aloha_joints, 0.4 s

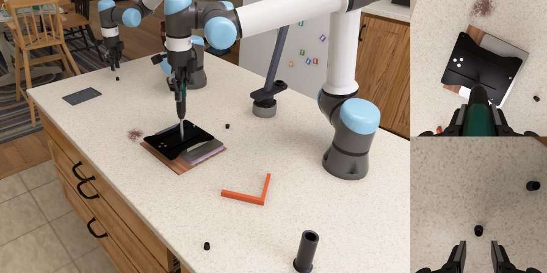R joints -65 -5 138 133 90 -5, 326 -681 81, 0 0 -100, -87 -50 0, 32. L joints 35 10 96 105 90 -30, 435 -3 238, 0 0 -100, -90 -43 0, 28. Camera 1036 817 761, -54 -62 -57, -76 65 1
[0.606, 0.170, 1.668, 1.835, 1.570, -0.518, 0.33, -1.143, -0.088, 2.405, 2.316, 1.569, -0.096, 0.38]

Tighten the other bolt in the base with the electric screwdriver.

[0.607, 0.156, 1.658, 1.816, 1.572, -0.518, 0.00, -1.143, -0.088, 2.405, 2.315, 1.569, -0.096, 0.38]
